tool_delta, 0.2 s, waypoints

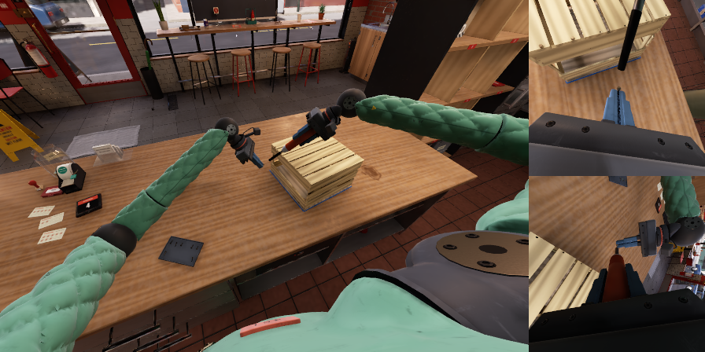R 131 428 596, -70 71 5, -71 -71 5, 30. L -20 562 602, 58 81 -5, -8 -1 -100, 2. Base. Head -21 46. Camera 1521, 0 73 69, 100 0 0

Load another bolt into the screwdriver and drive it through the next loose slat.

R500501500500500500490 L506496502500500500499 B500500499
